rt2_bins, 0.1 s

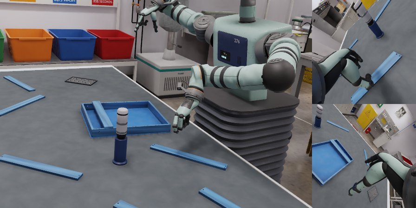R 382 -263 348, 0 0 -100, 100 0 0, 61, tips 13 -11 103, 13 89 104, 5 36 63. L 460 207 87, 0 0 -100, -84 -55 0, 28, tips 13 -12 90, 13 -67 91, 5 -37 62. Base. Camera 1059 1087 567, -46 -82 -35, -88 46 9

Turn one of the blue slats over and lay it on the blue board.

0 128 128 128 128 128 128 63 128 128 128 128 128 128 128 128 128 127 130 118 128 128 132 166 128 128 128 128 128 128 128 128 128 128 128 128
